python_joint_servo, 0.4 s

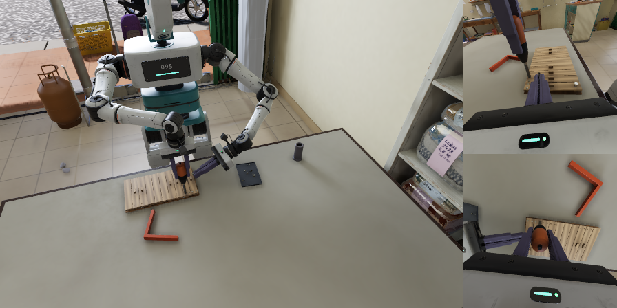R joints 87 10 -89 71 -93 89 -121, 519 -22 901, -1 0 -100, 3 -100 0, 38. L joints 41 47 -68 92 -52 36 -82, 467 38 831, 16 -91 -39, -98 -18 2, 2. Torso joints 358. Base. Camera 1398 -36 1761, -73 18 -66, 26 97 -2
right.servo_j([1.515, 0.169, -1.561, 1.232, -1.621, 1.559, -2.113])
right.gripper.move(0.038)
left.servo_j([0.718, 0.819, -1.192, 1.602, -0.902, 0.633, -1.438])
left.gripper.move(0.002)
torso.move(0.358)
base.move(0.000, 0.000, 0.000)

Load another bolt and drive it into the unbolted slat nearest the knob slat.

right.servo_j([1.508, 0.169, -1.565, 1.232, -1.625, 1.551, -2.113])
right.gripper.move(0.028)
left.servo_j([0.724, 0.689, -1.229, 1.519, -0.959, 0.578, -1.433])
left.gripper.move(0.000)
